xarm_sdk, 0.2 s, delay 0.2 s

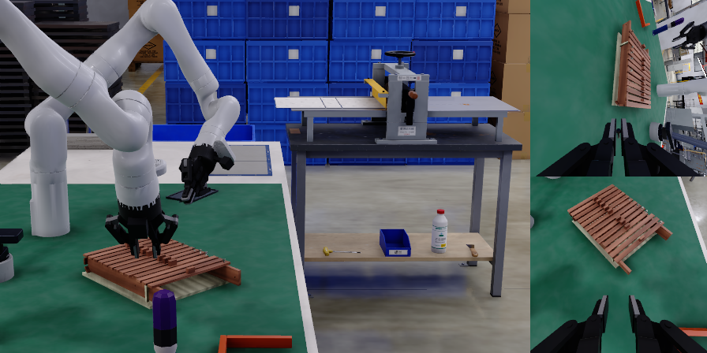R 389 -288 171, 0 50 -86, 100 0 0, 28. L 430 270 119, -25 -78 -57, -40 -45 79, 6. Camera 585 -1731 669, 2 97 -24, 100 -2 0
right.set_servo_cartesian([389.4, -287.5, 171.3, -180.0, -30.2, 90.0])
right.set_gripper_position(280)
left.set_servo_cartesian([429.7, 270.3, 119.2, 125.8, -11.6, -26.2])
left.set_gripper_position(60)

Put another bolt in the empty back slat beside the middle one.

right.set_servo_cartesian([389.4, -287.7, 171.4, -180.0, -30.2, 90.0])
left.set_servo_cartesian([429.5, 206.7, 111.5, 122.4, -36.8, -38.9])
left.set_gripper_position(0)
